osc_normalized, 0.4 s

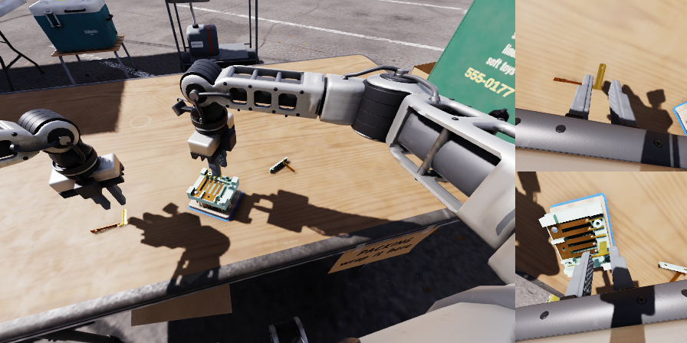R 480 -23 105, 0 0 -100, 82 -57 0, 23. L 480 233 57, 0 0 -100, 12 -99 0, 23. Base. Head -15 49. Camera 115 -20 494, 63 -17 -75, -26 -97 0

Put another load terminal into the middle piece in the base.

[0.000, 0.001, -0.135, 0.000, 0.000, 0.000, 0.69, 0.000, 0.000, 0.000, 0.000, 0.000, 0.000, 0.59, 0.000, 0.000, 0.000, 0.000, 0.000]
